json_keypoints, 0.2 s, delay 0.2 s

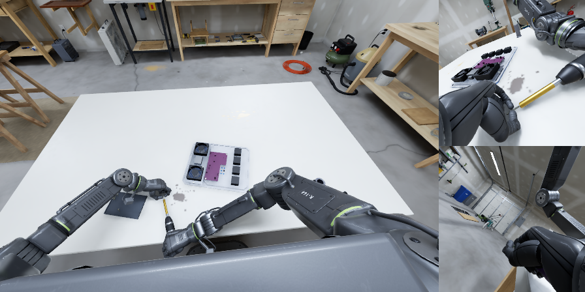R 164 183 756, -23 58 -78, -18 77 62, 0, tips 30 55 86, 17 33 56, 5 30 58, -7 24 57, -17 24 55. L 373 214 757, -30 -13 -95, -38 92 0, 0, tips 14 -31 89, 15 -48 91, 6 -37 52, -8 -36 47, -19 -35 42. Base. Head -6 54. Camera 126 -6 1454, 58 -6 -81, -10 -99 0
{"right": {"points": [192.0, 113.8, 850.6, 165.8, 175.1, 750.3, 162.2, 190.4, 762.6], "thumb": [29.8, 54.6, 85.7], "index": [16.9, 32.6, 56.0], "middle": [4.6, 30.3, 58.3], "ring": [-7.2, 24.5, 56.7], "little": [-17.1, 24.0, 55.1]}, "left": {"points": [408.3, 228.9, 870.5, 369.0, 223.0, 756.8, 376.7, 204.6, 756.9], "thumb": [14.3, -31.2, 89.2], "index": [15.4, -48.3, 91.1], "middle": [5.7, -37.5, 52.3], "ring": [-8.2, -36.0, 46.9], "little": [-18.5, -35.1, 42.4]}, "base": [0.0, 0.0, 0.000], "head": [-0.104, 0.942]}

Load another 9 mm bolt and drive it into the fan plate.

{"right": {"points": [174.8, 105.3, 867.1, 148.6, 167.4, 767.3, 145.3, 182.7, 779.7], "thumb": [28.4, 56.3, 84.7], "index": [15.9, 38.4, 47.1], "middle": [3.7, 38.3, 43.3], "ring": [-9.2, 34.5, 43.7], "little": [-19.2, 35.0, 39.1]}, "left": {"points": [408.1, 229.0, 872.1, 368.8, 223.2, 758.4, 376.4, 204.7, 758.4], "thumb": [14.3, -32.0, 89.1], "index": [15.4, -49.4, 91.0], "middle": [5.7, -37.5, 52.2], "ring": [-8.4, -36.2, 47.6], "little": [-18.3, -35.1, 42.3]}, "base": [0.0, -0.1, 0.000], "head": [-0.104, 0.943]}
